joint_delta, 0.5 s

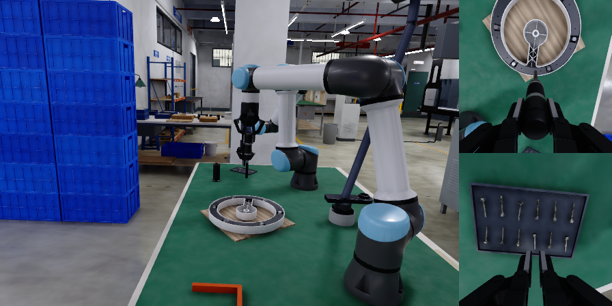R joints -60 7 132 139 91 60, 378 -708 49, -1 -1 -100, 86 -50 0, 9. L joints 45 16 76 92 90 -45, 396 -102 320, 0 0 -100, 100 0 0, 29. Camera 462 1150 542, 1 -97 -23, -100 -2 3

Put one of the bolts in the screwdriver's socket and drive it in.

R506510512524495498501 L500500499499500500471
